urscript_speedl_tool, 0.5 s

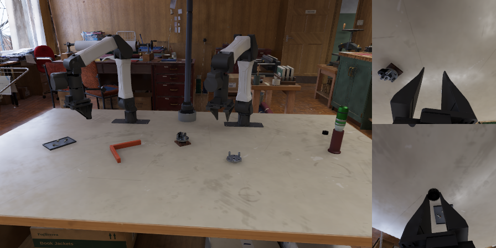R -465 392 1176, -1 100 -1, 81 0 -59, 25. L 160 370 1076, 0 100 -1, 91 0 -41, 44. Camera 476, 0 35 94, 100 0 0

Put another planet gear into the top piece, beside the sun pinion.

speedl(in_tool([0.046, 0.120, -0.015, -0.01, 0.00, -0.69]), a=5) # right
rq_move(182) # right
speedl(in_tool([0.102, 0.155, 0.001, 0.00, -0.01, -0.68]), a=5) # left
rq_move(107) # left
